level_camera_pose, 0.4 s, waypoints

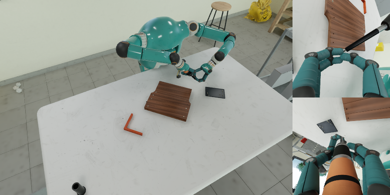R 290 852 933, 57 77 30, -76 36 54, 25, tips 0 -22 145, 12 22 146, -12 19 146. L 361 960 974, -67 67 -33, -75 -58 32, 0, tips 0 6 129, 12 -3 130, -12 -3 130. Base. Camera 1065, -1 77 64, 100 1 0
R573713483557577530424536554025t500500500i500500500m500500500 L590740493433567467425442532000t500500500i500500500m500500500 B500500500

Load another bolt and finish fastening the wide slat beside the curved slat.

R572713483557577529424536554010t500515494i500488496m500490496 L590740493434567467425442532004t500505501i500493501m500493501
